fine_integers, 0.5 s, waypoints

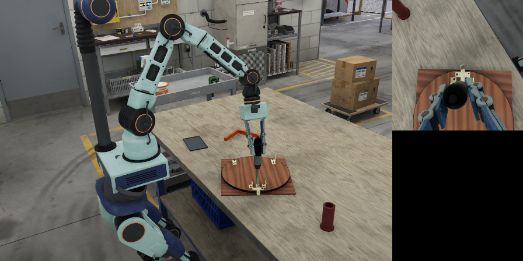R 445 -189 945, -7 -31 -95, -97 23 0, 30. Base. Camera -314 -1274 1635, 38 83 -41, 90 -44 -6
44482,-18941,94510,17782,-22598,2932,3020,0,0,0

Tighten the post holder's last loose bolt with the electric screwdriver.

44461,-18946,94024,17789,-22639,2916,1517,4,-1,-1
